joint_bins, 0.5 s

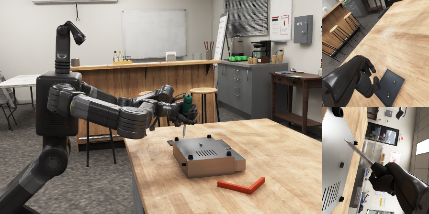R joints 82 45 -87 119 -2 -71 22, 594 -165 963, 77 -50 -39, 61 76 22, 0, tips 37 64 102, 19 34 73, 6 33 73, -9 28 70, -20 27 70. L joints 63 27 -49 87 22 -110 97, 594 228 838, 7 -13 -99, -46 -88 8, 4, tips 17 -33 106, 18 -61 108, 6 -44 74, -10 -40 66, -21 -39 60. Torso joints 225. Base. Camera 179 -1571 1303, 17 97 -19, 98 -18 -4

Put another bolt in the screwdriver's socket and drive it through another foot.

156 187 111 151 143 168 65 0 128 128 129 128 128 128 128 128 128 129 128 128 128 128 128 186 111 41 82 204 112 224 11 128 128 128 128 128 128 128 128 128 128 128 128 128 128 128 127 128 128 128
